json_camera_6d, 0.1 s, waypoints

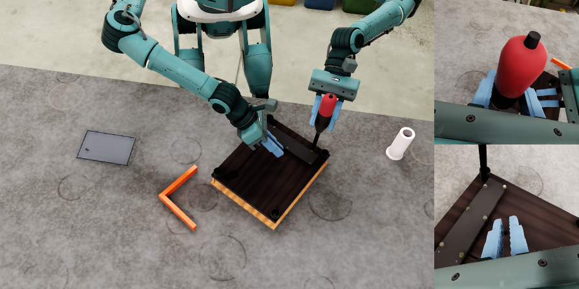R 159 14 1152, 67 60 43, -6 63 -77, 11. L 250 -49 1054, -29 96 0, -94 -29 18, 34. Base. Camera 1830, 0 -54 -84
{"right": {"position": [0.159, 0.014, 1.152], "rotation": [0.739, -0.492, -0.461, -0.065, 0.629, -0.775], "gripper": 0.011}, "left": {"position": [0.250, -0.049, 1.054], "rotation": [-0.175, -0.052, -0.983, -0.940, -0.287, 0.183], "gripper": 0.034}, "base": [0.000, 0.000, 0.000]}

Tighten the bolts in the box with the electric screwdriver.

{"right": {"position": [0.185, 0.033, 1.159], "rotation": [0.734, -0.551, -0.396, 0.012, 0.595, -0.804], "gripper": 0.011}, "left": {"position": [0.250, -0.047, 1.058], "rotation": [-0.175, -0.052, -0.983, -0.940, -0.288, 0.182], "gripper": 0.010}, "base": [0.000, 0.000, 0.000]}
